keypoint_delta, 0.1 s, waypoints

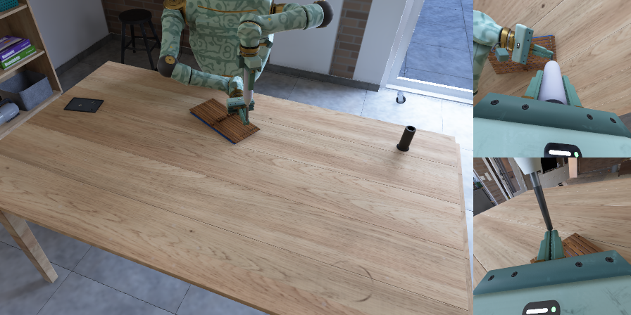R 43 884 1165, 24 20 -95, -97 0 -25, 2. L 47 702 1155, -1 100 0, 38 0 -92, 36. Base. Camera 948, 0 68 73, 100 -1 0

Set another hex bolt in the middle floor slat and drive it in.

R500500500494501499503501501 L497499500490499508513499494 B500499500
